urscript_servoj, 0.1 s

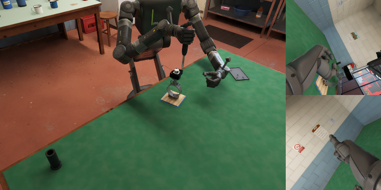R joints 59 22 -45 114 -7 -57 138, 588 -8 414, 58 81 9, 80 -59 12, 0, tips 66 95 80, 22 42 72, 5 39 69, -11 38 69, -29 47 73. L joints 40 20 -30 63 139 -44 -5, 608 59 150, -10 -96 25, -99 11 2, 4, tips 18 -33 106, 18 -61 108, 6 -44 74, -10 -40 66, -21 -39 59. Torso joints 246. Base. Camera 1429 -578 835, -73 24 -64, 31 95 0
servoj([1.0327, 0.3773, -0.7877, 1.9937, -0.1264, -0.9885, 2.4012]) # right
rq_move(255) # right
set_thumb([0.066, 0.095, 0.080]) # right
set_index([0.022, 0.042, 0.072]) # right
set_middle([0.005, 0.039, 0.069]) # right
set_ring([-0.011, 0.038, 0.069]) # right
set_little([-0.029, 0.047, 0.073]) # right
servoj([0.6962, 0.3410, -0.5220, 1.0920, 2.4286, -0.7765, -0.0803]) # left
rq_move(244) # left
set_thumb([0.018, -0.033, 0.106]) # left
set_index([0.018, -0.061, 0.108]) # left
set_middle([0.006, -0.044, 0.074]) # left
set_ring([-0.010, -0.040, 0.066]) # left
set_little([-0.021, -0.039, 0.059]) # left
set_torso([0.246])
set_base([0.000, 0.000, 0.0000])

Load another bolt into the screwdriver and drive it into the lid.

servoj([1.0312, 0.3782, -0.7895, 1.9932, -0.1245, -0.9882, 2.3979]) # right
set_thumb([0.064, 0.096, 0.080]) # right
set_index([0.022, 0.044, 0.069]) # right
set_middle([0.005, 0.041, 0.065]) # right
set_ring([-0.012, 0.040, 0.066]) # right
rq_move(243) # left
set_ring([-0.010, -0.040, 0.065]) # left
set_base([0.000, 0.000, -0.0001])
